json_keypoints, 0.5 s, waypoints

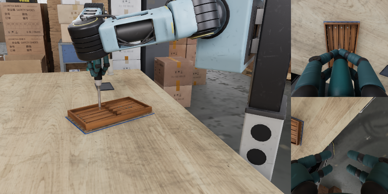R 395 -340 278, 0 0 -100, 1 -100 0, 30, tips 19 -23 109, 19 23 109, -19 23 109, -19 -23 109. L 482 150 195, -1 0 -100, 93 -37 -1, 0, tips 21 5 129, 19 -9 130, -19 -3 129, -19 8 131. Base. Camera -132 851 411, 47 -82 -32, -86 -50 2
{"right": {"points": [394.8, -340.2, 397.8, 394.6, -315.3, 277.8, 394.9, -365.6, 277.9], "thumb": [18.6, -23.2, 109.1], "index": [18.6, 23.4, 109.3], "middle": [-18.6, 22.9, 108.9], "ring": [-18.6, -23.3, 109.0]}, "left": {"points": [484.2, 150.5, 315.3, 491.8, 146.6, 195.2, 473.2, 153.9, 195.4], "thumb": [20.8, 5.5, 128.8], "index": [18.6, -8.6, 130.5], "middle": [-18.6, -3.3, 128.6], "ring": [-18.6, 8.0, 130.7]}, "base": [0.0, 0.0, 0.000]}

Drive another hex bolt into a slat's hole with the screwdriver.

{"right": {"points": [395.1, -340.4, 397.7, 394.8, -315.3, 277.7, 395.1, -365.7, 277.8], "thumb": [18.6, -23.5, 109.0], "middle": [-18.6, 23.0, 108.7], "ring": [-18.6, -23.4, 108.9]}, "left": {"points": [560.8, 188.6, 315.5, 569.0, 185.3, 195.4, 550.4, 192.5, 195.6], "thumb": [18.4, -0.7, 125.8], "index": [18.6, 8.0, 121.9], "middle": [-18.6, 7.8, 122.2], "ring": [-18.6, -9.0, 122.5]}, "base": [0.0, 0.4, 0.000]}
